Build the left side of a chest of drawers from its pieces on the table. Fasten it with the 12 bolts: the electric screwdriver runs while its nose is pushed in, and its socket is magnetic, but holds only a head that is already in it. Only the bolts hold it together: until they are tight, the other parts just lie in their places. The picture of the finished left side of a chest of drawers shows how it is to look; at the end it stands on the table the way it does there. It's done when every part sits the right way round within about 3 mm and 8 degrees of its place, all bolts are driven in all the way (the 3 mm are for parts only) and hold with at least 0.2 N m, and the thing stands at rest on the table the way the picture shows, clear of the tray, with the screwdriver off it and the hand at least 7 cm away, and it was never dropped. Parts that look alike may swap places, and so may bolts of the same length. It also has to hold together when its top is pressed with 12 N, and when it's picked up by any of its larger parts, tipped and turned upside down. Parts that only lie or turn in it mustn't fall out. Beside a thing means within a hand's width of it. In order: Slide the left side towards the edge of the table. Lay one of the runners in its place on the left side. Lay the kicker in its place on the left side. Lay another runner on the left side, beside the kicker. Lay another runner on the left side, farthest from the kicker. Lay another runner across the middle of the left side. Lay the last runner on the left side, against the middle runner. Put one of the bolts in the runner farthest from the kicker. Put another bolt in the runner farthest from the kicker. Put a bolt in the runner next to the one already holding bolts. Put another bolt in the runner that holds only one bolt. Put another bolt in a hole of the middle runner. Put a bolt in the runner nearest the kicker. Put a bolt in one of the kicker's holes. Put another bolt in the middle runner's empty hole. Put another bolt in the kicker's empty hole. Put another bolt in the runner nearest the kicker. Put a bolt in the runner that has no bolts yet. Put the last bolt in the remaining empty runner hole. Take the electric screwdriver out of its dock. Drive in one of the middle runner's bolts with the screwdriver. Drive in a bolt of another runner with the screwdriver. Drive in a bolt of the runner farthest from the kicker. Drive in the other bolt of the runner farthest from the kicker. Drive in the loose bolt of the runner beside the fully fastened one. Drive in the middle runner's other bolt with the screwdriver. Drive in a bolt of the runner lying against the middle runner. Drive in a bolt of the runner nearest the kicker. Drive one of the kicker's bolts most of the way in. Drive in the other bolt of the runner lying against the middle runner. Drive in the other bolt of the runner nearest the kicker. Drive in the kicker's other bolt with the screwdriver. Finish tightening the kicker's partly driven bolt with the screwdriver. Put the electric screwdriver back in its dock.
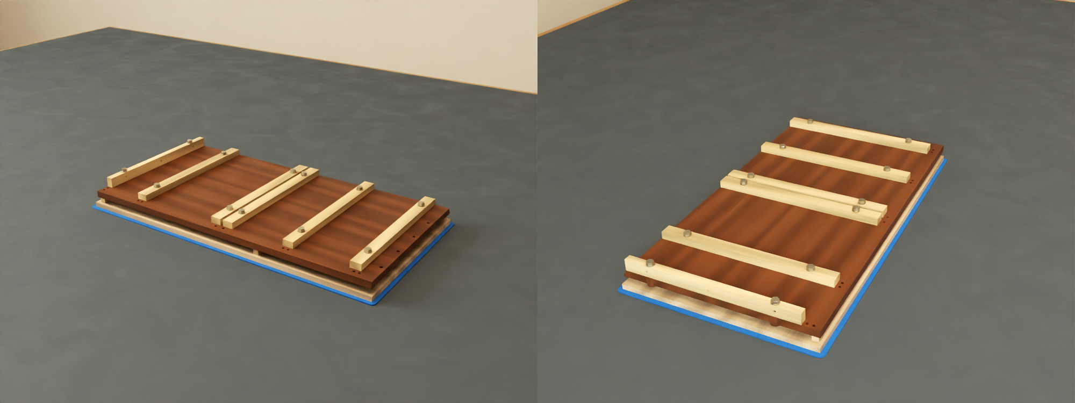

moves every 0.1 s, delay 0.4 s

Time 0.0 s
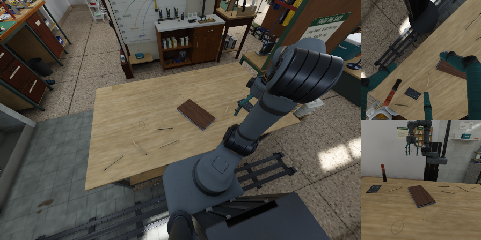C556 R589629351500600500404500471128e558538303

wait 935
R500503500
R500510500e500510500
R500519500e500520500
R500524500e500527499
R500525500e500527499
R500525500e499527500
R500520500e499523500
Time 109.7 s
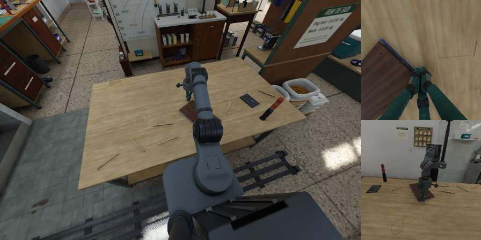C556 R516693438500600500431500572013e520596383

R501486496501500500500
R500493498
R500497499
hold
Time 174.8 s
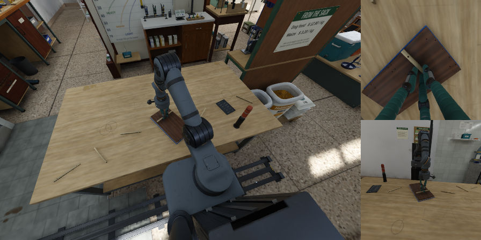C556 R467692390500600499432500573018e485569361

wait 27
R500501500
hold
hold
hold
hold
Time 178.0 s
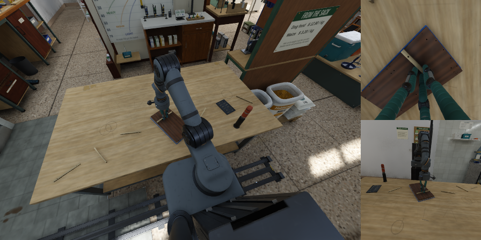C556 R467692390499600500432500573018e485570361

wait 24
R501500500
hold
hold
hold
hold
hold
hold
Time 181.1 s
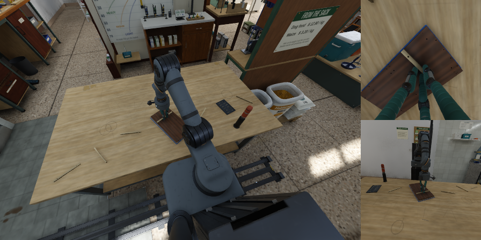C556 R467692390499600500432500573018e485570362

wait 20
R500501500
R500503500
R500505500
R500505500e502507500
R500500500500500500500e500500500
hold
hold
hold
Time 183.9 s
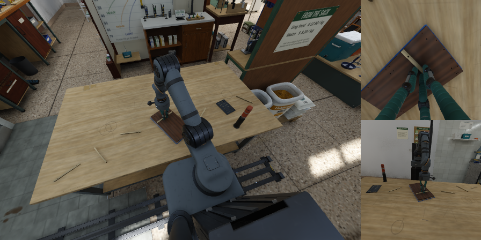C556 R467693390499600500432500573018e485571362

hold
hold
hold
hold
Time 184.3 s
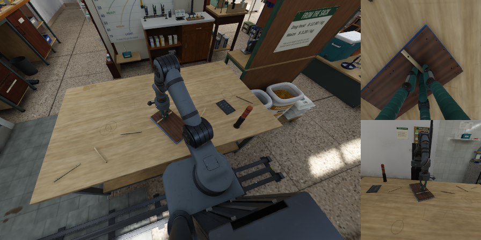C556 R467693390500600500432500573018e484570362

hold
R500500500500500500515
R500500500500500500509
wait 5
R500497500
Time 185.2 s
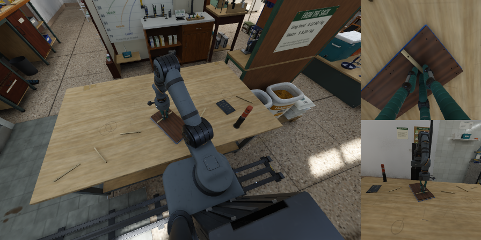C556 R467693390500600500432500573026e484570362

R500493500
R501490501
R503489501500500500529
R507486504
R511482507
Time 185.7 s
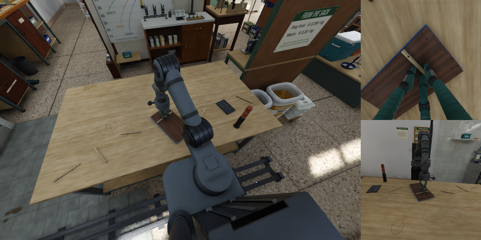C556 R467692390500600500432500573027e485569361

R515481509
R515482509
R513486509499501499500
R510490508
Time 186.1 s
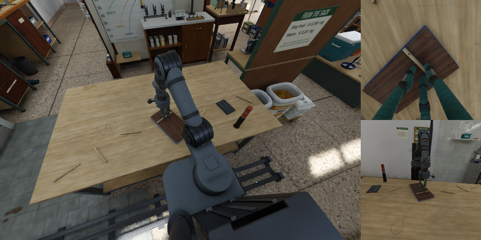C556 R469687391499600500432499573039e488565360

R506495504
hold
hold
hold
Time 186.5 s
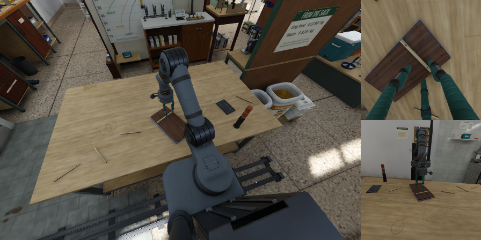C556 R475680395500600500432500574056e493562359

hold
hold
hold
hold
hold
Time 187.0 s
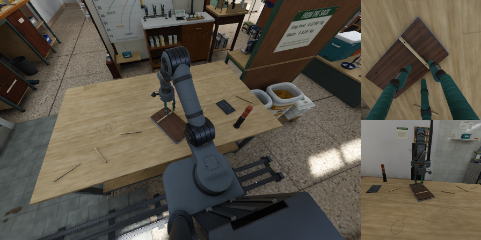C556 R476679395500600499432501574056e494562359

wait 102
B501498500
B501492500
B500482500
B500471500
B500461500
B500452500
R501500501 B501445500
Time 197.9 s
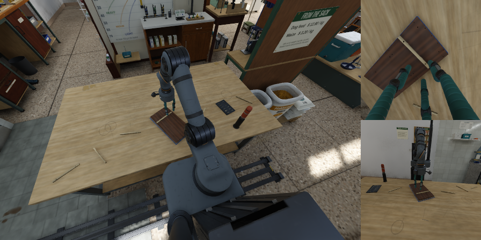C556 R477679395501600499432501574056e493562359

B501438500
B500434501
B501432501
B501433500
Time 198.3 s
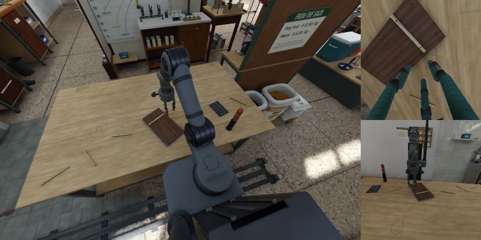C556 R476679396500600500432501574056e494562360

B500434500
B500437500
B501441500
B501447500
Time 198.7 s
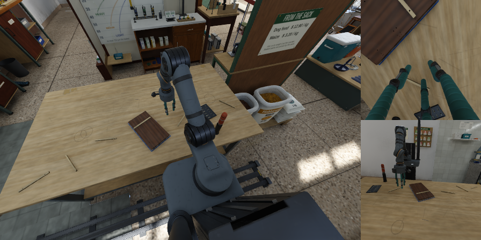C556 R476679395500600499432501574056e494562359

B500455500
B500464500
B500474500
B500484500
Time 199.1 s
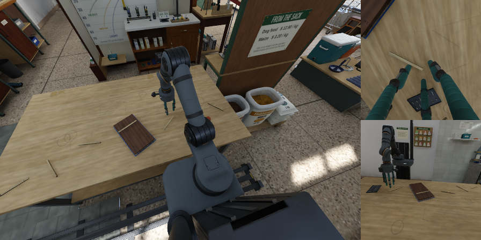C556 R476679395500600499432500574056e493562359

hold
hold
hold
hold
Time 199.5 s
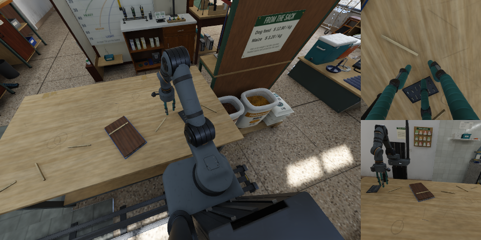C556 R476679395500600499432500574056e493562359

hold
hold
hold
hold
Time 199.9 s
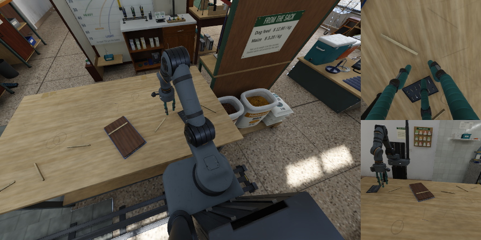C556 R476679395500600499432501574056e494562359

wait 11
R500500500500500500478
R499496499
R498489497
R493488491500497500500
R486493483500492500500
R480501477500487500500
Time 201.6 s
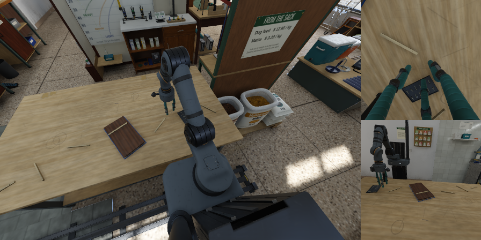C556 R476679395500600499432501574056e494562359

R476509475500484500500
R476513475500485500500
R478513476500486500500
R484513481500490500500
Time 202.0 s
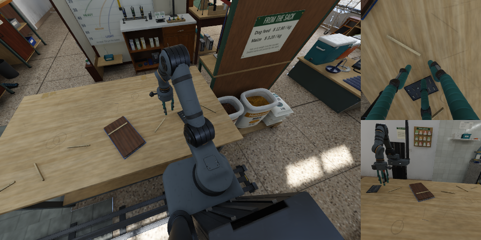C556 R472675390500600500427500568050e491559354

R489513488500495500500
R494509495500498501500
R497504498
hold
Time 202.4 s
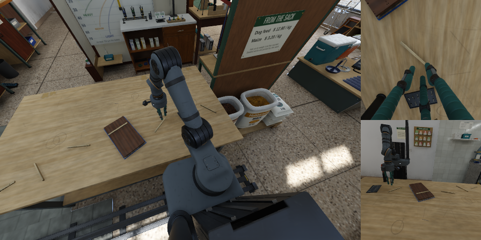C556 R462681379500600500413500549034e483560351

hold
hold
hold
hold
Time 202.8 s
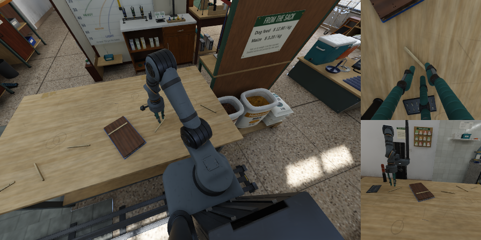C556 R460683378500600500412499548034e481561351

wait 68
R500494500500499500500
R501487499500497500500
R500486498500487500500
R499491498500475499500
R499496499500468499500
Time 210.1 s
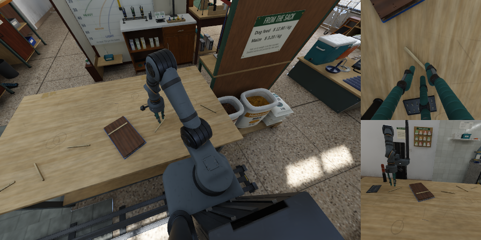C556 R460682378499600500412499547034e482560351

R499498499499464500500
R499499499499462500500
R499500498500462500500
R498501498500462500500
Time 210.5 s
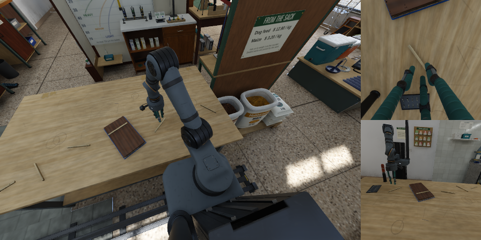C556 R460678377500600501403500524034e483558348

R498501498500462500500
R499501499500463500500
R499501498500463500500
R499501498500462500500
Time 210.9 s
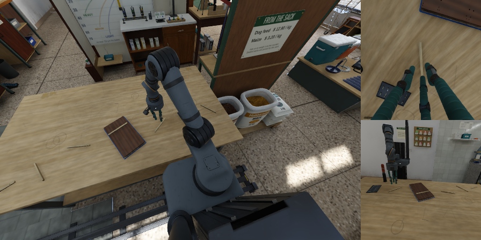C556 R459678376500600500405500468034e484558348

R499501498499462500500
R499501499499462500500
R499501499500462500500
R499502498500462500500
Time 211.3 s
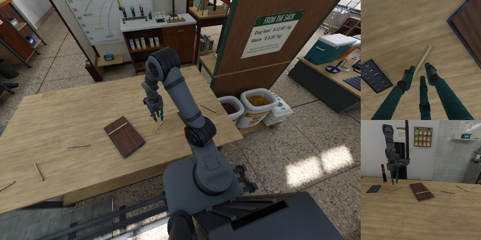C556 R459679375500600501443501418034e484559348

R499502497500462500500
R499502498500462500500
R499503498500462500500
R499503498500462500500
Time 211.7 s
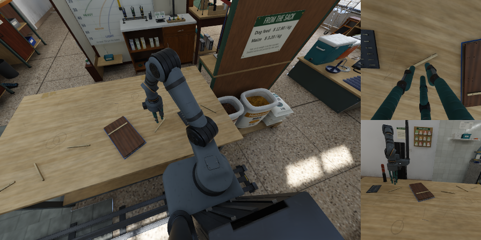C556 R458679375500600500489500401034e485560348

R499503498500462500500
R499503498500465500500
R499503498500468500500
R498505498500475500500
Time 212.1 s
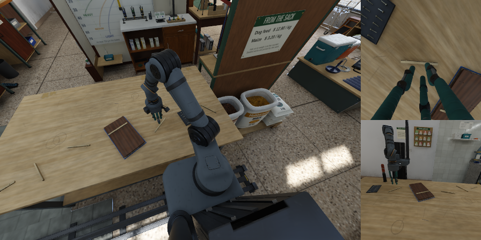C556 R458680374500600500544500410034e485560348

R499508499500484500500
R500507499500492500500
hold
R500500500
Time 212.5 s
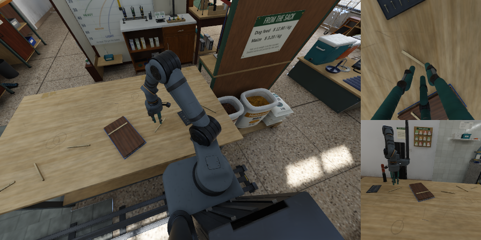C556 R457682373500600501584501446034e484562348

hold
hold
hold
hold
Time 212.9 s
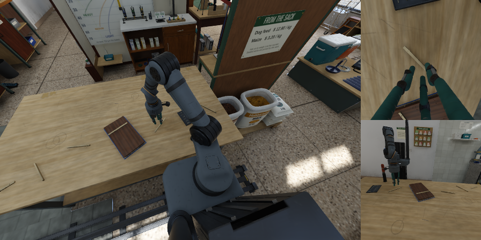C556 R457684373500600501588500452034e484563349

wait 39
R503502505
R506504511
R509509519
R510514524
R510519526
R510520524500500500500
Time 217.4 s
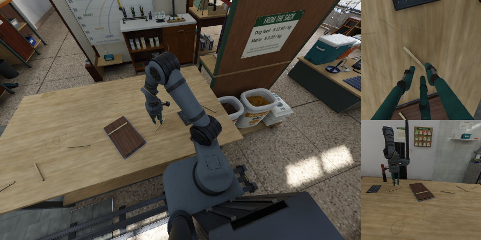C556 R458684374500600501588500452034e485563350

R508519517
R504517509
R501511504
hold
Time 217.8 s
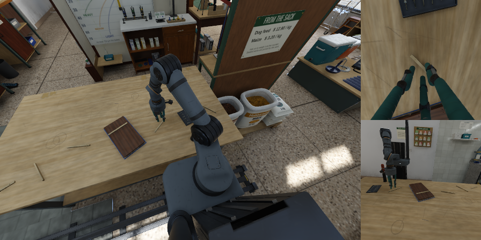C556 R463692385500600500588500452034e486571358

hold
hold
hold
hold
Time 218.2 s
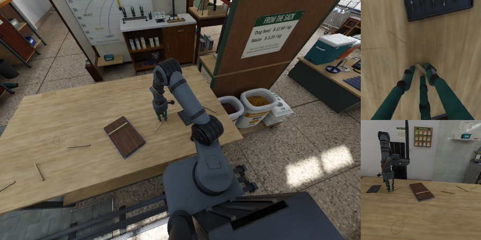C556 R464697388500600500588500452034e486575361

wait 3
R500501500
R500502500
R499503500
R499504500
R499505500
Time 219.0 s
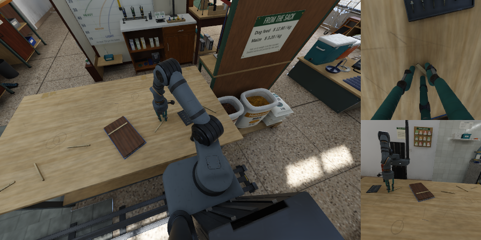C556 R464697388500600500588500452034e486575361

R500504500
R500500500
hold
hold
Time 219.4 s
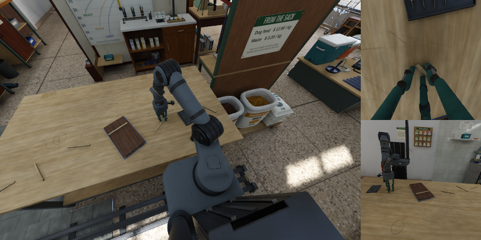C556 R464698388500600500588500452034e485576362

hold
hold
hold
hold
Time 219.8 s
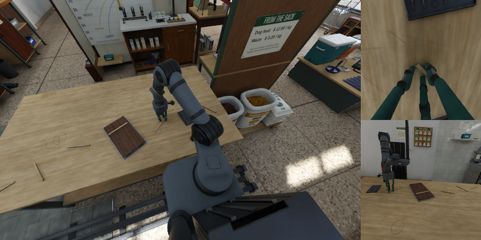C556 R464698388500600500588500452034e485576361

hold
hold
hold
R500500500500500500479
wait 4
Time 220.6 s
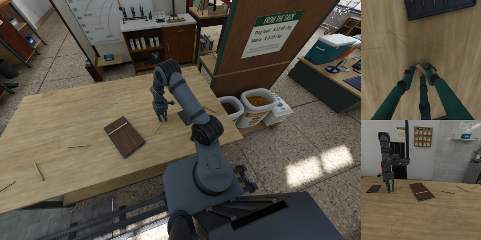C556 R464698388500600500588500452033e485576362

hold
hold
hold
hold
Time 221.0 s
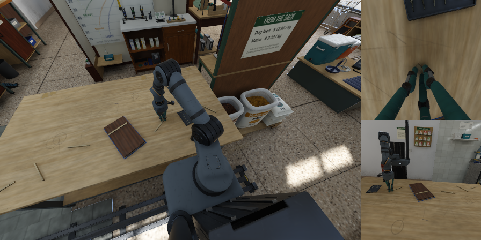C556 R464698388500600500588500452018e485576362

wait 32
R500497500
R499489500
R497480499
R493470495500499500500
R486466490500495500500
R478467483501486500500
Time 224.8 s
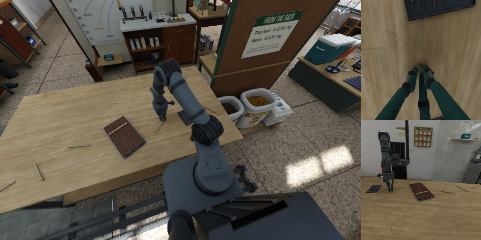C556 R464696388500600500588500452018e486574361

R472473478503477500500
R467479475506469500500
R464485474508464500500
R463491473510462499500
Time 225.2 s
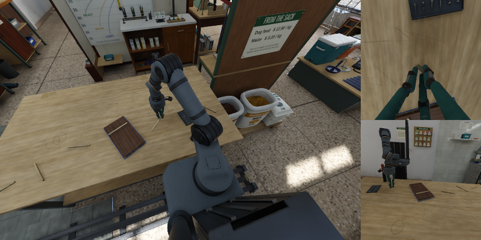C556 R458682384499600501592501461018e486565354

R464494472511462498500
R464494472513463497500
R464495473515464497500
R465497473517465495500
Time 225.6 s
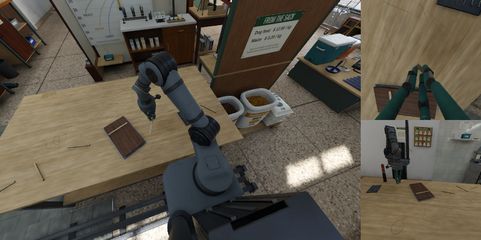C556 R441675371496599514598502518018e479559341

R465499473520466494500
R462499474522467493500
R460499474524469491500
R459501474526471490500
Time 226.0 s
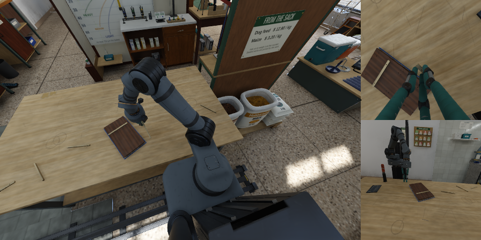C556 R428673361491595530579489560018e471558327

R459503473528474489500
R460503474530477489500
R460503473532479488500e462546446
R462506473533482488500
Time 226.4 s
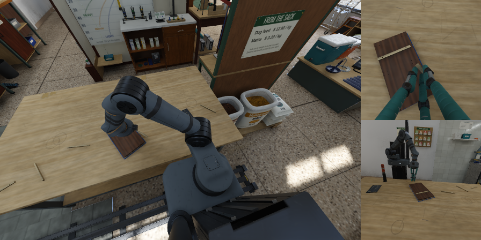C556 R411674349483583554541456580017e458565310

R463510472532486489500
R465516473529490490500
R471523476522493492500
R479530482513496496500
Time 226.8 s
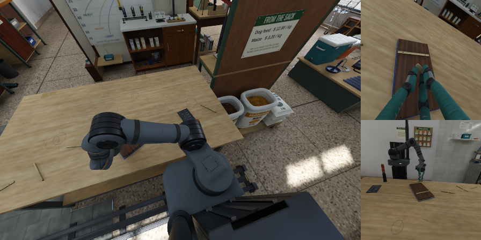C556 R394674338475556579505420559017e442582287

R487532489
R494528496501500500500
R499521500
hold
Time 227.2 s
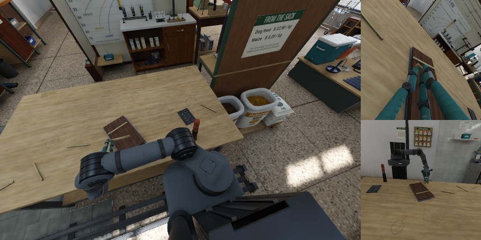C556 R381683327471532590490405531018e430608271

R501503501
hold
hold
R500500500
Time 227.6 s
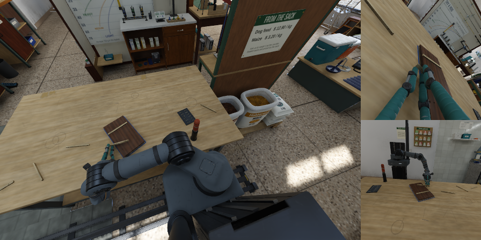C556 R379692326470531590490405529018e428618269

hold
hold
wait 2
R500502500
R500504501
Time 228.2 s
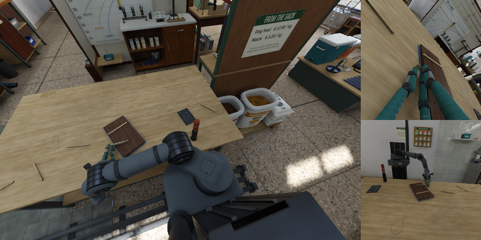C556 R379692326471531590490405530018e428618269

R500504501
R500504500
R500504500
R500504500
R500500500
hold
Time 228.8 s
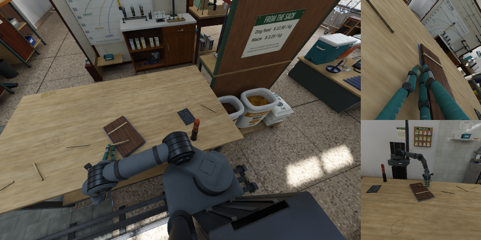C556 R379694326471531590490405530018e428619269

hold
hold
hold
hold
